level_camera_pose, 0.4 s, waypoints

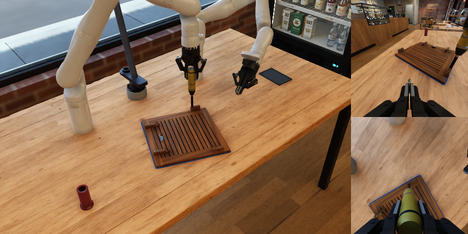R 39 803 1355, 1 100 1, 97 -1 -26, 33. L 257 903 1377, -47 47 -75, -84 1 54, 2. Camera 1770, -2 61 80, 100 4 0
R510701589501600501597499474033 L564726594453547425416501554002

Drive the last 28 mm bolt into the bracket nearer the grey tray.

R510702589501600501597499474023 L564726594453547425416501554000
